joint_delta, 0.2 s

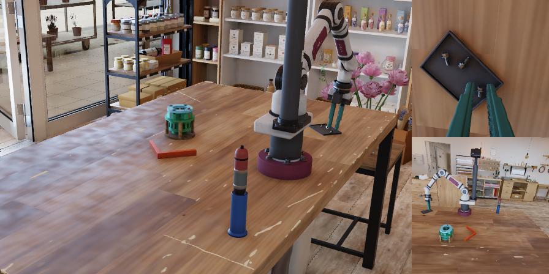R joints 95 48 92 -3 47 157, -14 -443 30, 11 0 -99, -99 3 -11, 17. Camera -580 1514 665, 47 -82 -33, -86 -51 3

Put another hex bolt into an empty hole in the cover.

R500510500505488497500
